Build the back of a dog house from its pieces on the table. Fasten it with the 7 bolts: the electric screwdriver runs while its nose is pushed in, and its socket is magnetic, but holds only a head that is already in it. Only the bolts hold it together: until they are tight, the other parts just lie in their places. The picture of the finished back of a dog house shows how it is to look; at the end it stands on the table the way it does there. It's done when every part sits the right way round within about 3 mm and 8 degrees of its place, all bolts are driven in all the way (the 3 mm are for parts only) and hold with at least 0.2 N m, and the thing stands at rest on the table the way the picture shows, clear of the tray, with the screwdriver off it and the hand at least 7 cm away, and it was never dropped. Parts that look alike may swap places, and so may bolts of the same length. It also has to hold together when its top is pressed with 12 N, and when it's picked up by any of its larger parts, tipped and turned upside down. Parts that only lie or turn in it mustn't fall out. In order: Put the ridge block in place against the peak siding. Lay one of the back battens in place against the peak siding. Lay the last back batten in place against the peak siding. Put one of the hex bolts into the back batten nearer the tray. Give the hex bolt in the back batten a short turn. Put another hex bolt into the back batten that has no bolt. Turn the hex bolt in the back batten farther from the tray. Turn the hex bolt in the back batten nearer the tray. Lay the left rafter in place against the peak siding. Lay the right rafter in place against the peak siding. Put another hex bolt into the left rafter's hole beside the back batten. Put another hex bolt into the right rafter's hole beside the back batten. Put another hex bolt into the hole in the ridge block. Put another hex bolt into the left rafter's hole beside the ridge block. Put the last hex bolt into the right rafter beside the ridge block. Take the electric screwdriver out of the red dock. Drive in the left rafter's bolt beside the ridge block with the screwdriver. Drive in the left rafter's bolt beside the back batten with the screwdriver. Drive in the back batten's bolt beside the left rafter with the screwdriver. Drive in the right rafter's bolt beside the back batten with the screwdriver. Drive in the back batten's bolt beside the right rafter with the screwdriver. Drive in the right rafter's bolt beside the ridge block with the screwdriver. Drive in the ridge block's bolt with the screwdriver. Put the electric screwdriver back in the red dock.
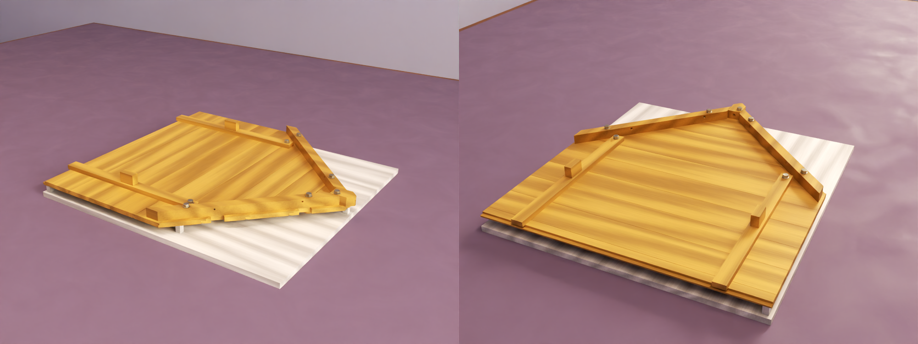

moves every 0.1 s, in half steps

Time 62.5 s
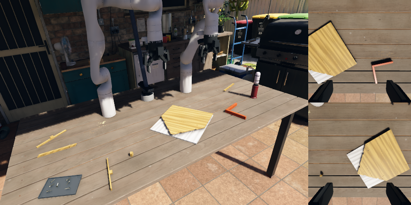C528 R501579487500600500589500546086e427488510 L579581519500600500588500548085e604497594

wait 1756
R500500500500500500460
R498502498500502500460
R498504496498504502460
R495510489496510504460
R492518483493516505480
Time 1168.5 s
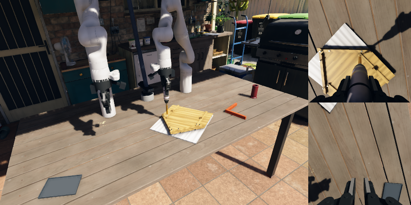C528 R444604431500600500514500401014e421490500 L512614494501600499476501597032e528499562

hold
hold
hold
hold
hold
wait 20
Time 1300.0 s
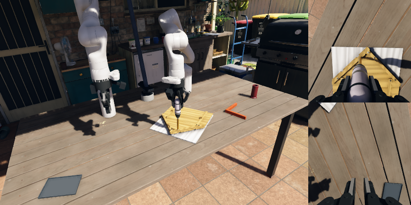C528 R444604431500600500514500401014e421490500 L525618458501600499415501552032e522520534

hold
hold
hold
hold
hold
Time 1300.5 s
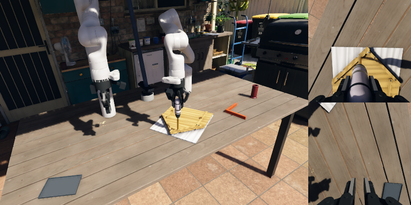C528 R444604431500600500514500401014e421490500 L525618458501600499415501552032e522520534

hold
hold
hold
hold
hold
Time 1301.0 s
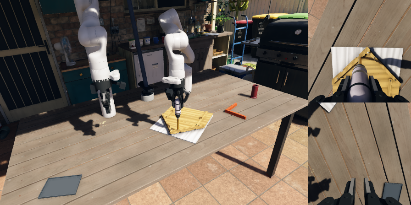C528 R444604431500600500514500401014e421490500 L525618458501600499415501552032e522520534

hold
hold
L500510502
hold
hold
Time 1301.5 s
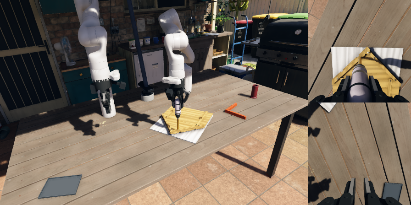C528 R444604431500600500514500401014e421490500 L525618458501600499415501552032e522520534

hold
hold
hold
hold
hold
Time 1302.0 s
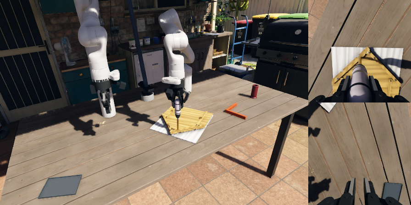C528 R444604431500600500514500401014e421490500 L525618458501600499415501552032e522520534

hold
hold
hold
hold
hold
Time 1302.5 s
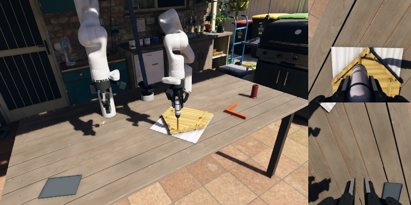C528 R444604431500600500514500401014e421490500 L525618458501600499415501552032e522520534

hold
hold
hold
hold
hold
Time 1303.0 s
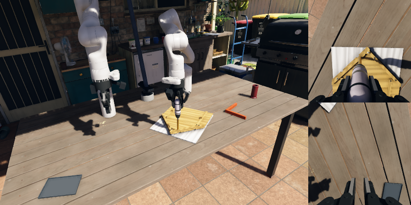C528 R444604431500600500514500401014e421490500 L525618458501600499415501552032e522520534

hold
hold
hold
hold
hold
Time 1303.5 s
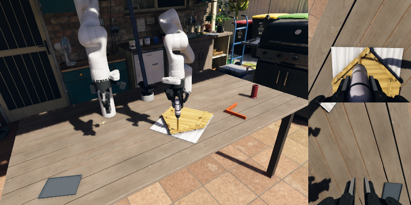C528 R444604431500600500514500401014e421490500 L525618458501600499415501552032e522520534

hold
hold
hold
hold
hold
